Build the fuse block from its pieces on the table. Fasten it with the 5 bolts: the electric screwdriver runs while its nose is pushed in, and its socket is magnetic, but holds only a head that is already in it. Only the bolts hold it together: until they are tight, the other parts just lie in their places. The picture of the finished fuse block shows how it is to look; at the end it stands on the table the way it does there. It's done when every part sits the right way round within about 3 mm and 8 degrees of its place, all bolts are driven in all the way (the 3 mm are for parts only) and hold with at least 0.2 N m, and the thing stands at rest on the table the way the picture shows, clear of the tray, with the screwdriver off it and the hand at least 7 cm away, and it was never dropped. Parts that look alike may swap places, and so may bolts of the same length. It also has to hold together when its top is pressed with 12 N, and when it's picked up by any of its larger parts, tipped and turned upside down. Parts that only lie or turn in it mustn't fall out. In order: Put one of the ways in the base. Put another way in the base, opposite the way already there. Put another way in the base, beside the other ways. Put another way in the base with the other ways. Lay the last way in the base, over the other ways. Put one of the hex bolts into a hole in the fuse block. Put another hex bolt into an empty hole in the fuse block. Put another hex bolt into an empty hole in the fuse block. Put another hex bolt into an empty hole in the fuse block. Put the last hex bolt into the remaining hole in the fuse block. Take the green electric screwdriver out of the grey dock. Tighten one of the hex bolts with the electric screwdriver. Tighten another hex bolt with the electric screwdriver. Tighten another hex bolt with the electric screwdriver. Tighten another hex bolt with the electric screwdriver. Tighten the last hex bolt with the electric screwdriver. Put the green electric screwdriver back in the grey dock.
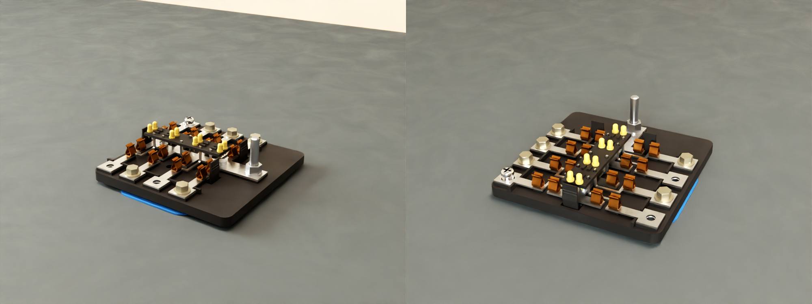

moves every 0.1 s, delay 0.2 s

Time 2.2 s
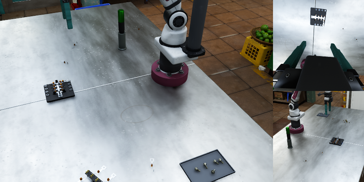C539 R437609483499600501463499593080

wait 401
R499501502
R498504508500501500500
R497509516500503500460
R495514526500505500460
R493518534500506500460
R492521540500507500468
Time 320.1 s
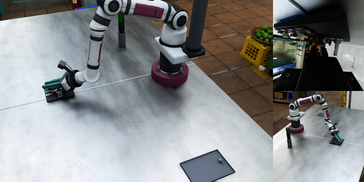C539 R402676474412540526475507403011

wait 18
R500502500
R500504500
hold
hold
hold
hold
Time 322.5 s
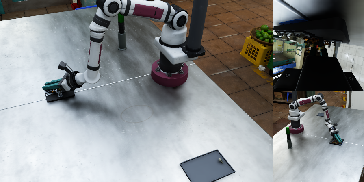C539 R402677474412540526475507403011

hold
R500501500
R500502500500500500515
R500501501500500500505
hold
R500500500
hold
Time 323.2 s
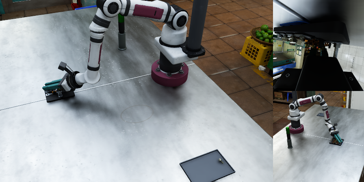C539 R402678474412540526475507403016

hold
hold
hold
hold
hold
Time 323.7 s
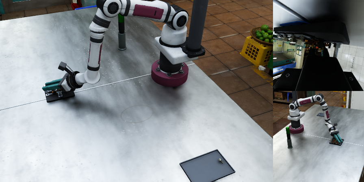C539 R402678474412540526475507403016

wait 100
R500499500
R500495500
R501491500500501500500
R505488498499503500500
R511487494497507499500
R519489490495511498500
R526491486494515498500
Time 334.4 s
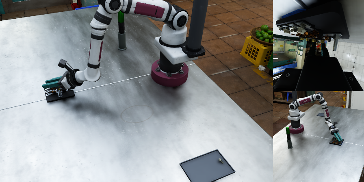C539 R404674473413541528472506404016

R532494483493519498500
R536497480492521497500
R540497479491523497500
R543497478491525497500
R546497476491526496500
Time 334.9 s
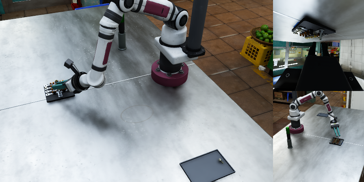C539 R419670465426549547444496417016

R547497475491527496500
R549498474491528496500
R550499474491529496500
R550499474491529496500
R550499474491530496500
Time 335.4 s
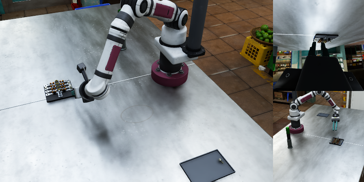C539 R443668451457561566412488454016

R550499474492530496500
R550499474493530496500
R550500474493531496500
R550500473493531496500
R550500474494531495500
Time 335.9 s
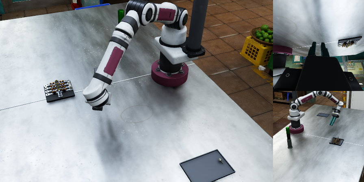C539 R469667437497573569401489507016

R550501474495532495500
R550501473496532495500
R550501473496532495500
R551502473497532494500
R550503472497531494500
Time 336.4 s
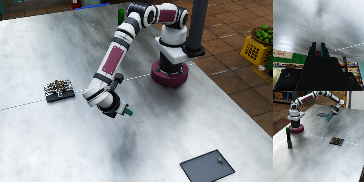C539 R496667422536578551420498559016

R550503473497531494500
R549503474498531494500
R548503474499531493500
R547503473499531493500
R545504474500530493500
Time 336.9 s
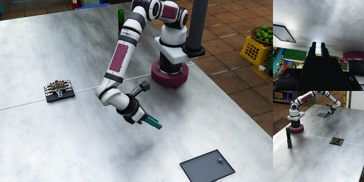C539 R522669408564574520463507593016

R544505475500529493500
R543505476500527493500
R541505477500526493500
R538505478501524493500
R535505481501523493500
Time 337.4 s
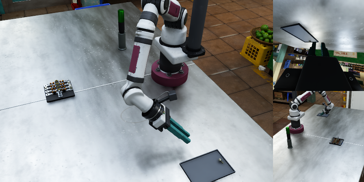C539 R546672394573566484514508599016

R534505482501522493500
R531506482501520494500
R526507485501517495500
R520508489501514496500
R513507493500510497500
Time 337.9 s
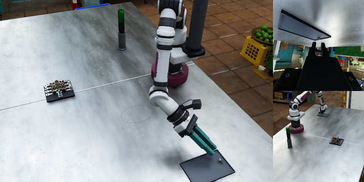C539 R564675383569558458550503586016

R507505496500505498500
hold
R500501499500501500500
R500500500
hold
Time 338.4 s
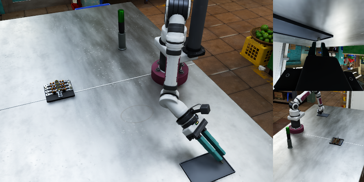C539 R569677380566556450560500580016

hold
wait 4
R500502500
R502506499500499500500
R502508499500498500500
R501509500
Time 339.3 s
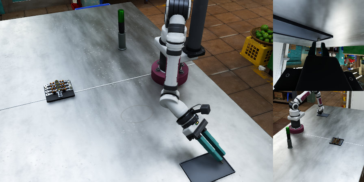C539 R569678380566556450560500580016

R500506500
R500503500
hold
hold
R500501500500500500485
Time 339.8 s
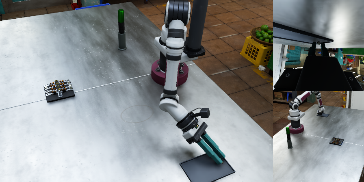C539 R570681380567556451559500581015

hold
hold
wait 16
R500499500
R499496500
R497493501
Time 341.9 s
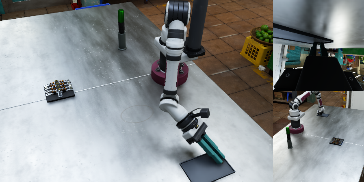C539 R570681380567556451559500581010

R492489503501499501500
R484486506503499503500
R474487513505498504500
R465488517506497505500
R460489520507496506500
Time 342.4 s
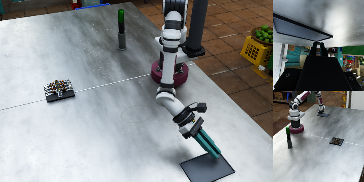C539 R564676382566559453559499581010

R457491522508496507500
R455492523508496508500
R455492523508496508500
R455492523509495508500
R454493523509495509500
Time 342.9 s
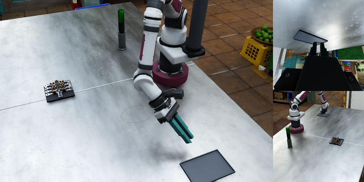C539 R542670394561571465554496584010

R454493523508496509500
R454493523508496509500
R454494524508496509500
R453495523508496509500
R453497522508496509500
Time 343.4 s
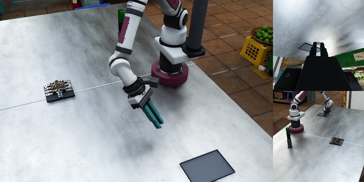C539 R518666407551583480549491587010

R454499523508496509500
R454500523507496509500
R454500522507496510500
R453500522507496510500
R452499522507496510500
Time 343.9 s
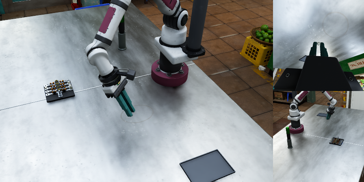C539 R494664420539592494545487589010

R452500523507496510500
R453502523507496510500
R452503522507496510500
R451503522507496511500
R451504523506495511500
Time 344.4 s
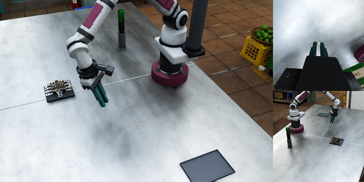C539 R469664432524597507541483590010

R453505523506495511500
R453506523506496511500
R453506523506496511500
R452506523505496511500
R451506523505496511500
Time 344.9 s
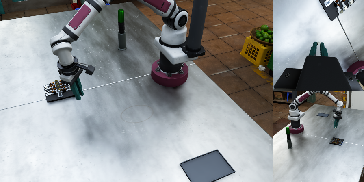C539 R444667445506598519538480591010

R451508524505496511500
R451509524505496511500
R454510523505496510500
R460511520504497509500
R470513515503497508500
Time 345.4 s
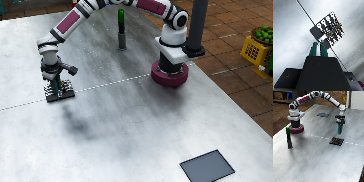C539 R419670458488595528535478591010

R480513510502498506500
R490510504
R496507501
hold
hold
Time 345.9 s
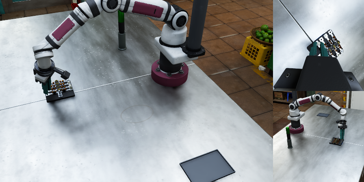C539 R408676464478592531534477591010

hold
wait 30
R501501500501499501500
R502502499501499503500
R502502499500499503500
R501502499500498503500
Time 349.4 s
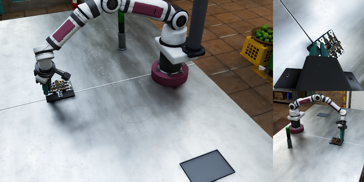C539 R408677464477592532534477591010

hold
hold
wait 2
R500500500500500501500
hold
hold
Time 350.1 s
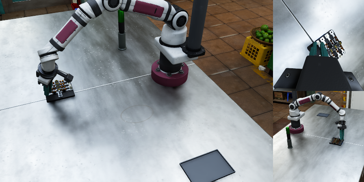C539 R408678464473591531533478592010

hold
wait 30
R500500500500500499500
R500500500498500497500
R499500500497500497500
R499500500498499498500
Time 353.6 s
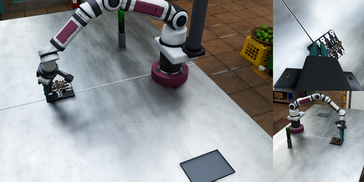C539 R408678464472591531533478592010

hold
hold
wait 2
R500500501501500499500
R501500501502500498500
R501500500502500498500
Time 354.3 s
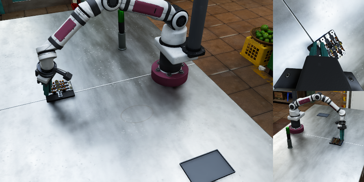C539 R408678464475593528531480593010

R500500500
hold
hold
hold
R500500500500500499500
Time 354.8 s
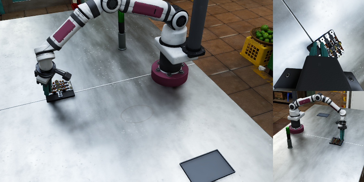C539 R408678464477592530531477592010

R500500500499500497500
R499500499498500496500
hold
hold
hold
hold
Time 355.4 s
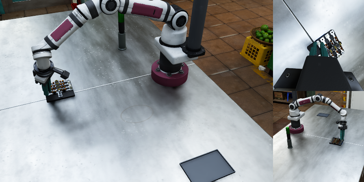C539 R408678464481594529530477593010

hold
R500502500
R500504500
hold
hold
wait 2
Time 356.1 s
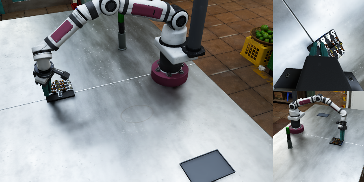C539 R408679464481594529530478593010

hold
R500501500
R500502500
R500502500500500500514
R500501500500500500505
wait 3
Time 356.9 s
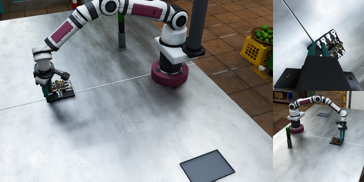C539 R408679464481594529530477593023

hold
hold
hold
hold
hold
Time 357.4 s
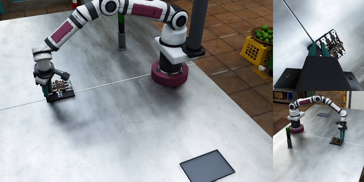C539 R408679464481594529530478593015

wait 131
R500498500
R500495500
R501491501500501500500
R503486503500502500500
R508482509499504501540
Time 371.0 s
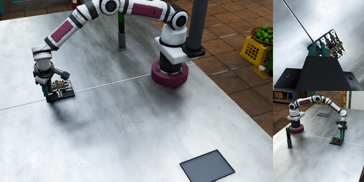C539 R408678464481594529530478593015

R515480517499507501500
R521481526499511501500
R526483533499514501500
R529485537499515502500
R531487539499516502500
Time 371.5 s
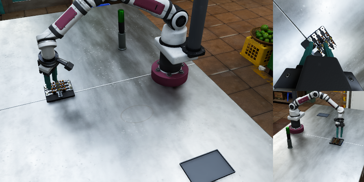C539 R414669470482594529540480590041

R532488540499517501500
R531488540499517501500
R531488540500517502500
R532490541500517502500
R532491541500517502500
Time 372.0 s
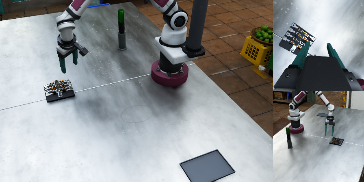C539 R430662490486594530564486576055

R531491541501517502500
R531491542501517502500
R531492541501517502500
R530493541501517502500
R529493541501517502500
